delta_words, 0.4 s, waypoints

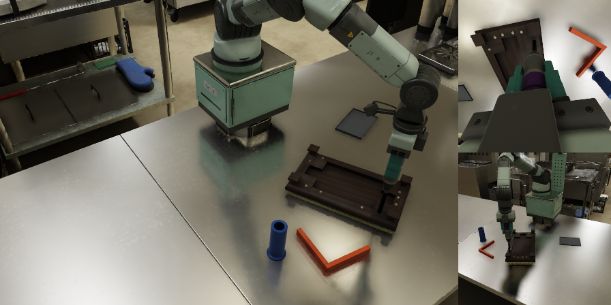R 391 686 744, 1 100 -1, -49 0 -87, 33. Camera 882, 0 65 76, 100 0 0

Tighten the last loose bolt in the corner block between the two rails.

R left 1 down 5 away 1 tipaway 0 close 10
